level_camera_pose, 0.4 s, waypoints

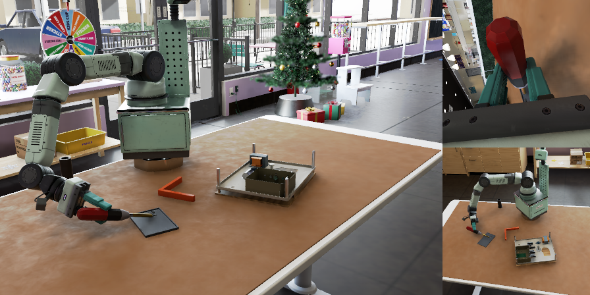R -328 512 1078, 88 35 -33, -39 92 -5, 31. Camera 572, -1 30 95, 100 2 0
R418628520588535467461592495031

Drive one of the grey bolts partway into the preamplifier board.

R421628522587535466461592494000
